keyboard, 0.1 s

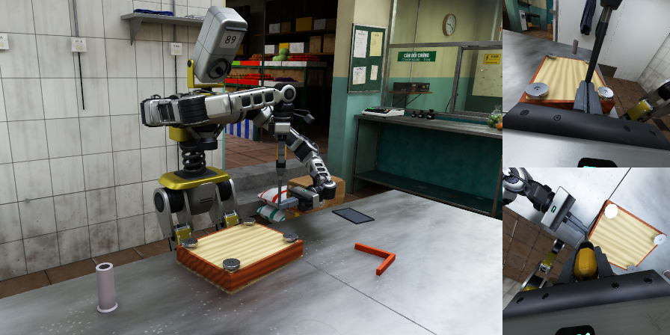R 104 289 1261, 0 100 0, -9 0 -100, 31. L 111 456 1268, -83 12 -54, -54 0 84, 2. Base. Camera 587, 0 25 97, 100 -2 0

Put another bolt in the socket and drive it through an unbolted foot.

R> x31 L> x1
